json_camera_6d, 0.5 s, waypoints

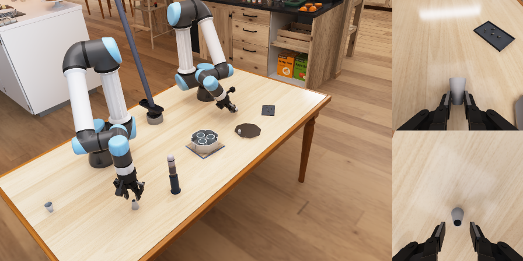R -277 280 1402, 8 82 57, -97 -8 24, 45. L 213 -131 1967, 49 47 74, 62 40 -67, 22. Camera 1093, -8 -81 -58
{"right": {"position": [-0.277, 0.280, 1.402], "rotation": [-0.237, 0.570, -0.787, -0.969, -0.075, 0.237], "gripper": 0.045}, "left": {"position": [0.213, -0.131, 1.967], "rotation": [0.608, -0.788, 0.092, 0.623, 0.402, -0.671], "gripper": 0.022}}

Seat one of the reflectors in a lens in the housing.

{"right": {"position": [-0.276, 0.280, 1.402], "rotation": [-0.237, 0.569, -0.787, -0.969, -0.075, 0.237], "gripper": 0.045}, "left": {"position": [0.208, -0.135, 1.949], "rotation": [0.742, -0.573, 0.347, 0.624, 0.404, -0.669], "gripper": 0.017}}
